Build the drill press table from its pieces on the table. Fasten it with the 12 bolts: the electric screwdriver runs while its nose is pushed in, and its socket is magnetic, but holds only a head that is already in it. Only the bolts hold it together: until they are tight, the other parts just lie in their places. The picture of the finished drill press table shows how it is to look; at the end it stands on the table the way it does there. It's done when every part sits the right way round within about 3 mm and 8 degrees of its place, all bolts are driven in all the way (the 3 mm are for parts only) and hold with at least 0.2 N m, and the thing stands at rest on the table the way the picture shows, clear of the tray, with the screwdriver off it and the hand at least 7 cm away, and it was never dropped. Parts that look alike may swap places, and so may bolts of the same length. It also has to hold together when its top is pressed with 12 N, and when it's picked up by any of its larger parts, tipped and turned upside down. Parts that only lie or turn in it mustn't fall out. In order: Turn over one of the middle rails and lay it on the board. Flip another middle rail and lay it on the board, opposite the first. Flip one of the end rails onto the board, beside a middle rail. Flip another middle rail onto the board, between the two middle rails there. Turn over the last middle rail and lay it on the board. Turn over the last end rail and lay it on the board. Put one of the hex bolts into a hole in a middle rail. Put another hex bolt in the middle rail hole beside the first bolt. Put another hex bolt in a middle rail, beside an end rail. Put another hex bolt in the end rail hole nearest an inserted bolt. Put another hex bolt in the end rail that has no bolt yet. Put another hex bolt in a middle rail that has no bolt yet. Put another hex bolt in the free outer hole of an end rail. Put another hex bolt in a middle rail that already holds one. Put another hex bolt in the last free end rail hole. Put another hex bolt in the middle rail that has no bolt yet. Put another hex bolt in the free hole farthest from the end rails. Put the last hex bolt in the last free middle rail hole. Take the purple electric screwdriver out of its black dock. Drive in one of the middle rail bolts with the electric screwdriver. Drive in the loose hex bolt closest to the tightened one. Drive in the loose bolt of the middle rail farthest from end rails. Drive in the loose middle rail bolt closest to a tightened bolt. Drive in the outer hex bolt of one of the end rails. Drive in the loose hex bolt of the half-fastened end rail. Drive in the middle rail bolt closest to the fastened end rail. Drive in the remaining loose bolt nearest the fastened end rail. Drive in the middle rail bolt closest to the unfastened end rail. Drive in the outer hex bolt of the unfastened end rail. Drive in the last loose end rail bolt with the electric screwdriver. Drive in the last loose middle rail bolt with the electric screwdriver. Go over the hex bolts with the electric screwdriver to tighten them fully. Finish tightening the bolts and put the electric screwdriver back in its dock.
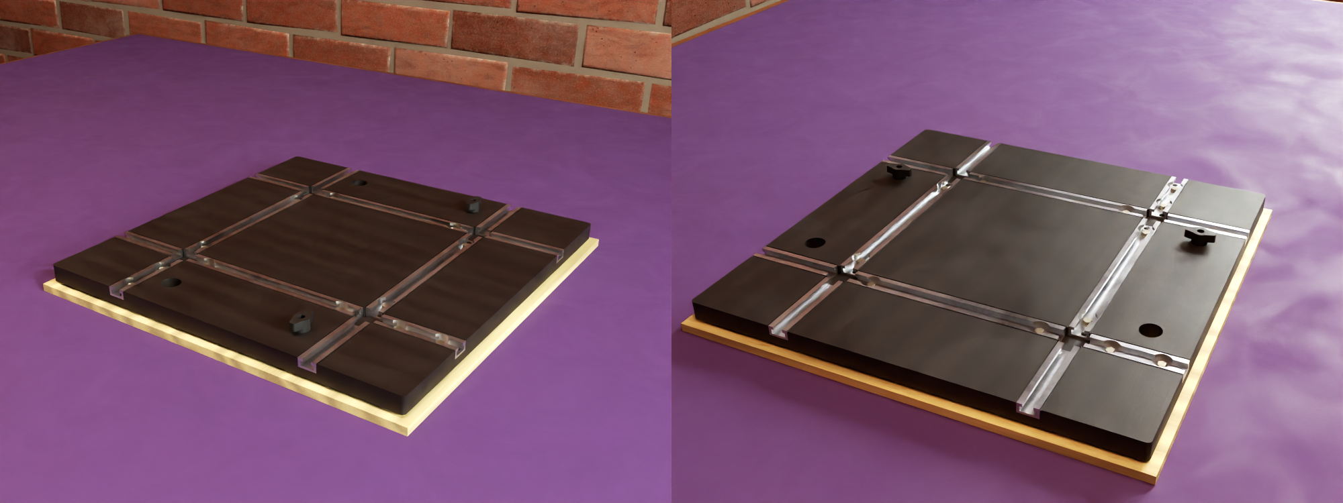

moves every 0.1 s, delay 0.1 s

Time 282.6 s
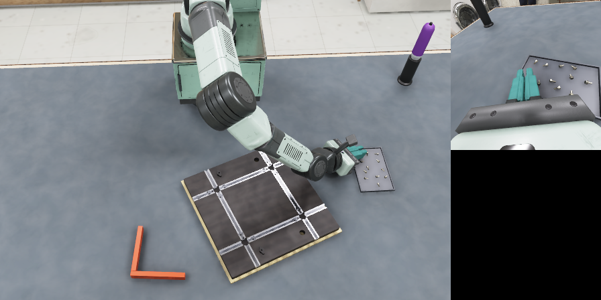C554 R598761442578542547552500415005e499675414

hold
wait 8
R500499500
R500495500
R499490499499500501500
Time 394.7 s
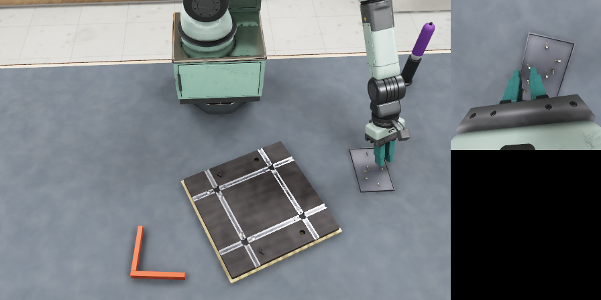C554 R611760432517593466410500456009e575646501

R500505500
R500505500
R500504500
R500503500
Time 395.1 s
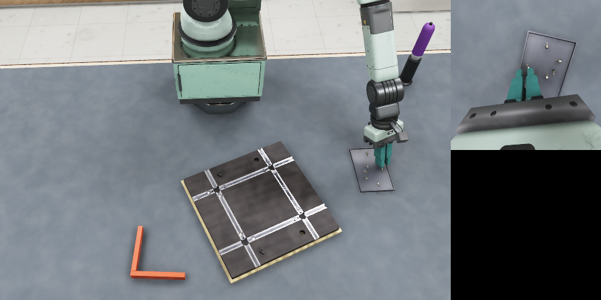C554 R611762432517593466410500456009e575648501

hold
R500501500
hold
hold
hold
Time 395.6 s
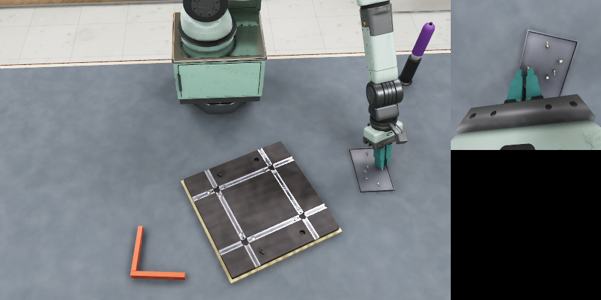C554 R611763432517593466410500456009e575648500

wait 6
R499500500500500500503
R499500500500500500503
R500500500500500500503
R500500500500500501496
hold
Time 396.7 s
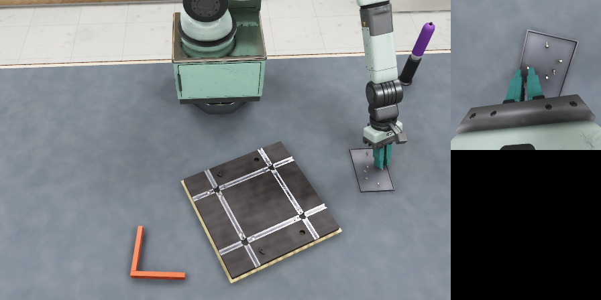C554 R611763432517593466410500456012e575648501

R500500500500500500500
hold
R500500500500500500497
hold
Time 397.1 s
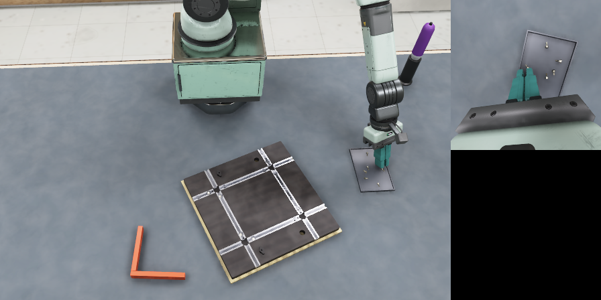C554 R610763432517593466410500456005e575648501

hold
R500500500500500500508
hold
hold
hold
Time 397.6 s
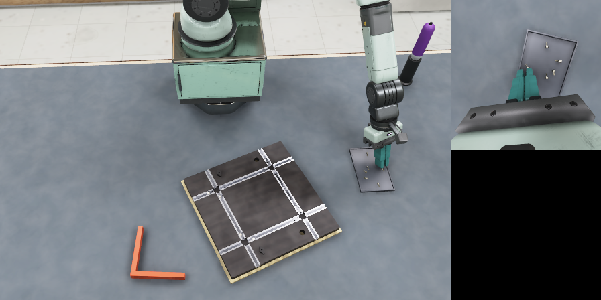C554 R610763432516593466410500456005e575648501

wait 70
R500499500
R500495500
R500491501500498500500
R499490501500494500500
